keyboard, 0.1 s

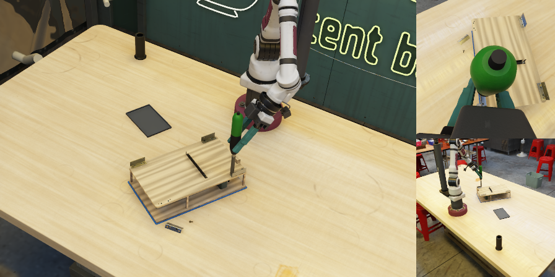R 136 1108 1236, -54 82 -18, -32 0 95, 30. Camera 1301, 4 66 75, 100 -5 0

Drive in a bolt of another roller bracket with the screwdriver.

> r2 x30
